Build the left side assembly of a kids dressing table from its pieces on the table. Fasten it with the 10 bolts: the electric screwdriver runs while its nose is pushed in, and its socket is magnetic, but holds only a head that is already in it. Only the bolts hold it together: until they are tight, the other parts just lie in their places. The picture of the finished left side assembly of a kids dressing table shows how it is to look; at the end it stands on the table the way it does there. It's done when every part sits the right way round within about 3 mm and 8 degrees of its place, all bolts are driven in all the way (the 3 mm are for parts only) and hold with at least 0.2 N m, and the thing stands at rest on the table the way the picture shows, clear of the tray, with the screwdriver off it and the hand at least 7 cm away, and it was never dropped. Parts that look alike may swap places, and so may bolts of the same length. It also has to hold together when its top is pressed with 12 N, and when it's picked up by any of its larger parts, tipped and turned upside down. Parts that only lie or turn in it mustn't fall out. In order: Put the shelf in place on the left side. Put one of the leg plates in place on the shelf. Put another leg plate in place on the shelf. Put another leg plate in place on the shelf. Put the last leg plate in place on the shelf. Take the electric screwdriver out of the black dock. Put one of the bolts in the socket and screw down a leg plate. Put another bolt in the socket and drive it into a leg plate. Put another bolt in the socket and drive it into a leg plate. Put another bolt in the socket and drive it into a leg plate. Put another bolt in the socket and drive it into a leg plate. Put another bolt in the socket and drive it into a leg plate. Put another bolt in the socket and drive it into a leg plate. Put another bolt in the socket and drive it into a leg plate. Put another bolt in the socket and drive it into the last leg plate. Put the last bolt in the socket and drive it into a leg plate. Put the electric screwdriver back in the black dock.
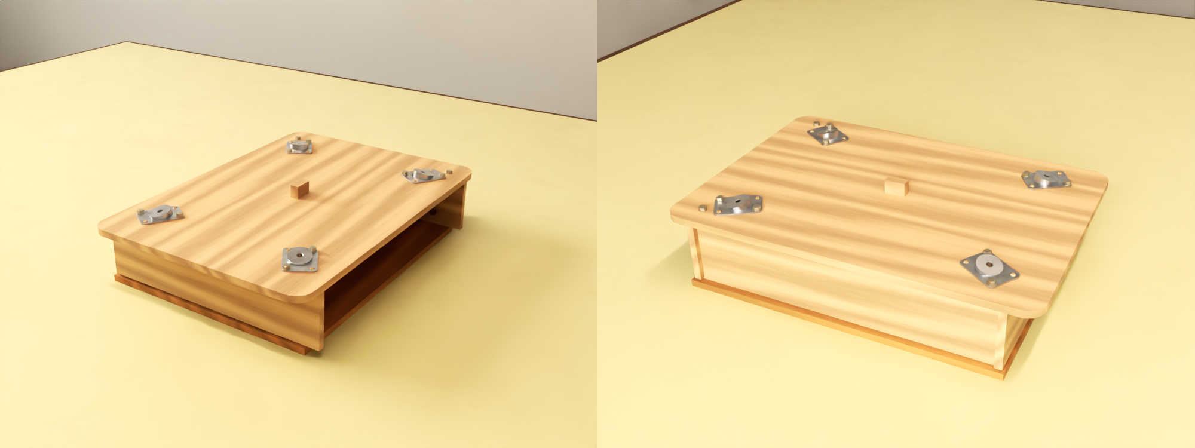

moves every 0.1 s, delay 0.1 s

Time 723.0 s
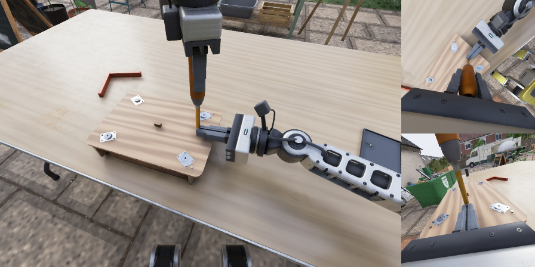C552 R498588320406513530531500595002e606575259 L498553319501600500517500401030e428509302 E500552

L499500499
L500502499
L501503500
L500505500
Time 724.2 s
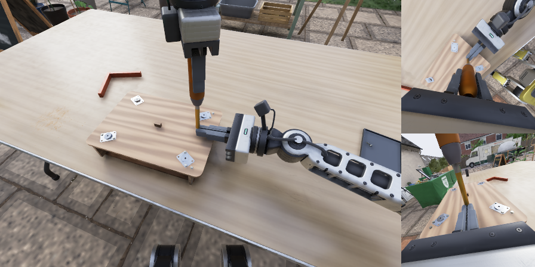C552 R498588320406512530531499595001e606575259 L498553319501600501517500401030e428510302 E500552

hold
hold
hold
hold
L500500500
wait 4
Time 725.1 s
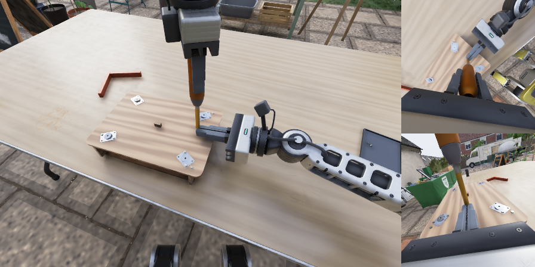C552 R498588320406512530531500595001e606576259 L498553319501600501517500401030e428510302 E500552

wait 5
R500500500500500500515
R500500500500500500511
hold
hold
R501494499
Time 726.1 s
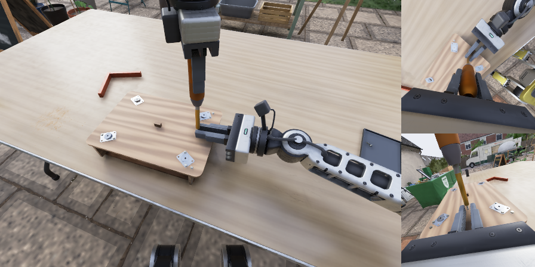C552 R498588320406512530531500595012e606576259 L498554319501600501517500401030e428510302 E500552

R504483498
R507471497
R510461497
R517458497498501498500e524455508 L497497502
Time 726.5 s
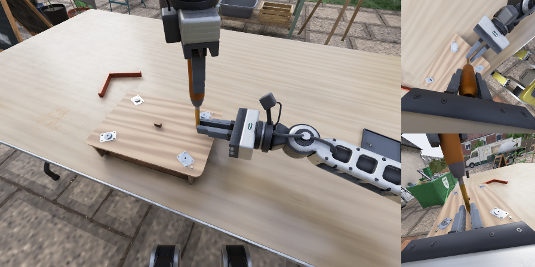C552 R499580319406512530531500595012e610570261 L498554319501600501517500401030e428510302 E500552

R525460497494501496500 L491494506
R534467499491502493500 L481494512
R541477500487503490500 L471496518
R546484500484503488503 L464498522
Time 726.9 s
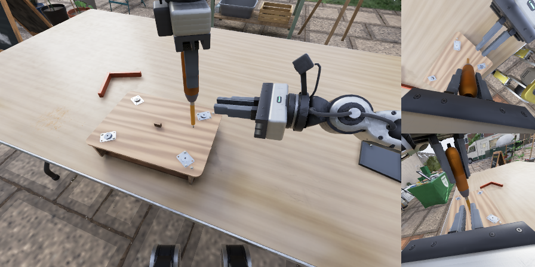C552 R510563318407521531533505594012e621549261 L494552322501600501517500401030e425510301 E500552

R549488501483504487500 L461499524e476501492
R551492502483505487500 L461499525
R551496502483506486496 L461499525
R552499501483506486500 L462500525
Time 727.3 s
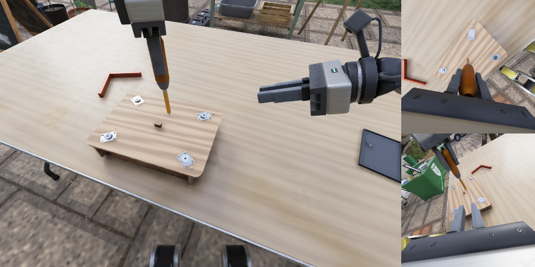C552 R532558318416545529542521589015e627535250 L477552332501600500517500401030e414511298 E500552

R553502501484507485500 L462500525
R553505501484508485500 L463500523
R553505502485509485500 L466499521
R555504502486510485500 L473502517
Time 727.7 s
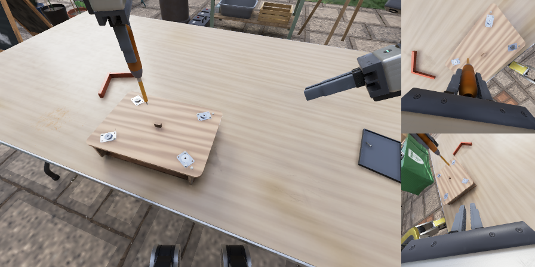C552 R555558319431569524557531576011e629531244 L460552343501600500517500401030e408513295 E500552

R555503502486510484500 L483506511
R555504502487511484500 L492509505
R555506501488511484500 L498510502
R555508501488511483500 L501508500
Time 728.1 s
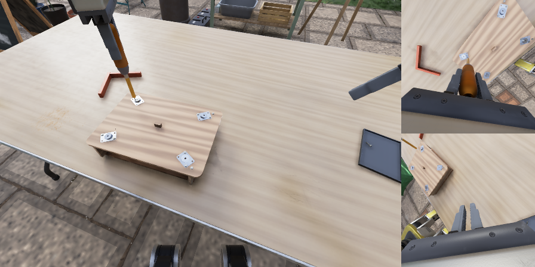C552 R582560319455588516577528557011e629529244 L452555348501600501517500401030e406515294 E500552

R554511501489512483500
R553515501491512483500 L500500500
R552519501491512483500
R547522501492510485500
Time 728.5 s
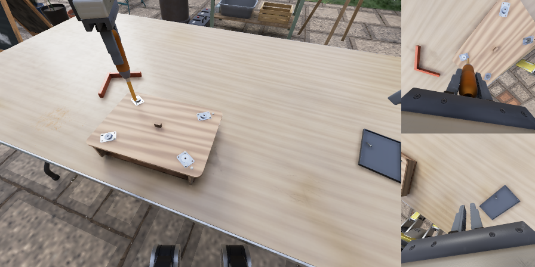C552 R603564319478597509590517540011e628530246 L452557348501600501517500401030e405516294 E500552

R538525500494508488500
R527527500496506491500
R516528500497504494500
R509529500498502496500
